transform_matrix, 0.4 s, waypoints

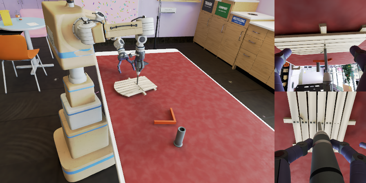R 405 -179 154, 3 5 -100, 0 100 5, 25, tips 0 -19 144, 0 23 146. L 394 -27 74, -3 -71 -70, 100 -5 1, 109, tips 0 63 146, 0 -62 147. Base. Camera -248 -1185 758, 45 70 -56, 86 -51 6
right matrix: -0.999 -0.003 0.033 0.405 -0.001 0.999 0.047 -0.179 -0.033 0.047 -0.998 0.154; gripper: 0.025; thumb: 0.000 -0.019 0.144; index: 0.000 0.023 0.146
left matrix: 0.044 0.999 -0.028 0.394 0.703 -0.051 -0.710 -0.027 -0.710 0.012 -0.704 0.074; gripper: 0.109; thumb: 0.000 0.063 0.146; index: 0.000 -0.062 0.147
base: 0.000 0.000 0.000

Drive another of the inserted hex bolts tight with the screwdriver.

right matrix: -1.000 -0.003 0.028 0.404 -0.001 0.999 0.044 -0.180 -0.028 0.044 -0.999 0.148; gripper: 0.010; thumb: 0.000 0.006 0.133; index: 0.000 -0.015 0.127
left matrix: 0.044 0.999 -0.028 0.394 0.703 -0.051 -0.709 -0.027 -0.709 0.011 -0.705 0.074; index: 0.000 -0.063 0.147
